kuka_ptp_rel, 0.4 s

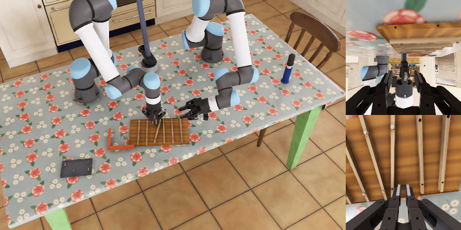R joints 18 13 126 138 90 -131, 451 -153 803, 0 0 -100, -52 -86 0, 10. L joints 10 32 105 104 26 54, 512 -17 853, -39 -84 -37, 90 -43 1, 48. Camera 1603 -565 2151, -62 28 -73, 42 91 -1

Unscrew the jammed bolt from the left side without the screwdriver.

R: PTP_REL {A1 -0.09, A2 -0.05, A3 0.18, A4 0.19, A5 -0.21, A6 46.48}
